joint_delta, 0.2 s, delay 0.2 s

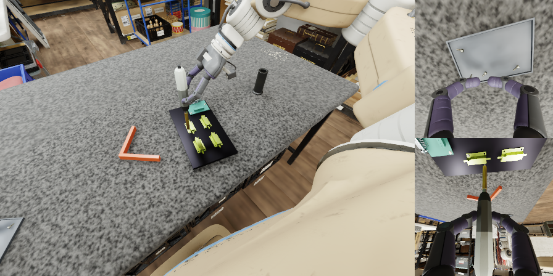R joints 107 61 -95 104 -55 25 -13, 451 -235 179, 22 63 -74, -93 36 3, 20, tips 0 -18 145, 0 19 146. L joints 105 34 -122 71 -69 18 83, 477 362 24, 0 -1 -100, -71 71 0, 12, tips 0 14 130, 0 -14 131. Torso joints 395. Base. Head -37 52. Camera 93 -46 496, 49 -37 -79, -60 -80 0

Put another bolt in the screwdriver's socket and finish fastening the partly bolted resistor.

R496502499501503497497485t500533482i500454469 L500500500500500500500499t500499501i500500500 B500500500
